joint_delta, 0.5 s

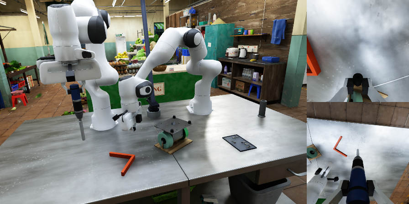R joints -16 -9 7 122 1 67 -14, 560 -430 378, 0 0 -100, 9 -100 0, 31. L joints 53 36 10 106 -14 41 -48, 352 -205 85, 4 4 -100, -86 51 -1, 15. Camera 1300 -319 541, -92 23 -31, 25 97 -5

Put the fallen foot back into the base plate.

R500499500499500501500469 L617499404439384695584485
